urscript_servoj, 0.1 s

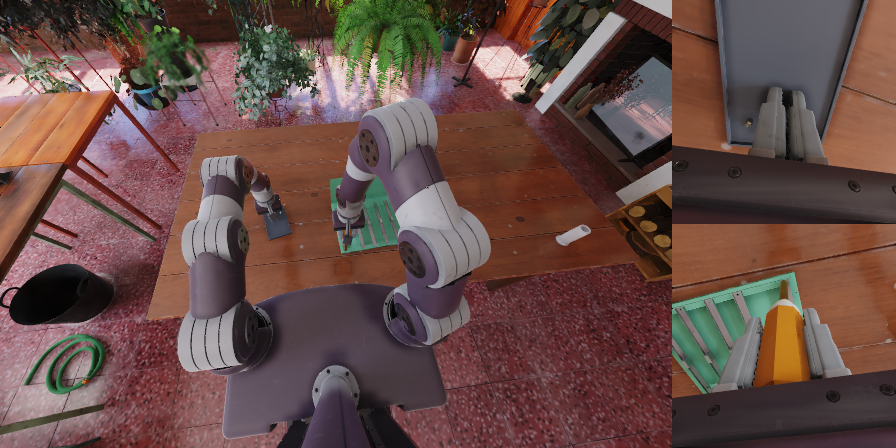R joints -19 22 28 114 0 15 19, 358 -88 908, 0 0 -100, 0 100 0, 35. L joints 1 70 8 71 0 31 8, 540 196 775, 0 0 -100, -15 99 0, 7. Torso joints 739. Base. Camera 9 -8 1598, 49 -6 -87, -12 -99 0
servoj([-0.3283, 0.3924, 0.4855, 1.9902, -0.0043, 0.2645, 0.3360]) # right
rq_move(160) # right
servoj([0.0148, 1.2182, 0.1479, 1.2414, -0.0033, 0.5343, 0.1410]) # left
rq_move(236) # left
set_torso([0.739])
set_base([0.000, 0.000, 0.0000])

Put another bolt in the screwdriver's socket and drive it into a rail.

servoj([-0.3298, 0.3999, 0.4890, 1.9860, -0.0068, 0.2583, 0.3407]) # right
rq_move(187) # right
servoj([0.0148, 1.2228, 0.1471, 1.2373, -0.0042, 0.5360, 0.1419]) # left
rq_move(232) # left
